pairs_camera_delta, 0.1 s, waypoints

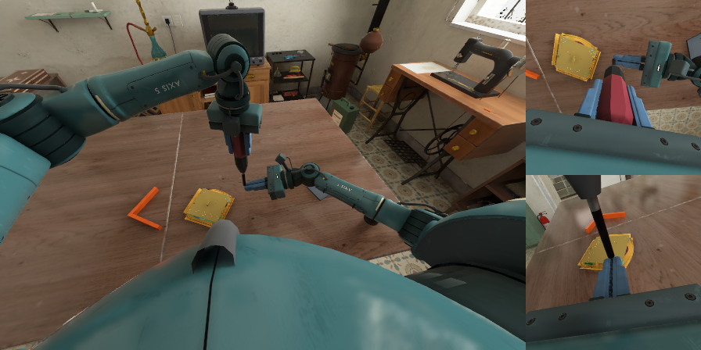R -50 40 601, -96 19 21, -2 -77 64, 2. L -61 -69 464, -1 63 78, 99 12 -9, 33. Base. Camera 583, 0 -63 -77

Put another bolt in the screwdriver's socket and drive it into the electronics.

R: position x=+1 y=-1 z=-1 rotation rx=+0.0 ry=-0.4 rz=+0.3 grip=-2 | L: position x=+1 y=+0 z=+0 rotation rx=+0.1 ry=+0.1 rz=-0.1 grip=-33 | base forward=+0 left=+0 turn_left=+0.0
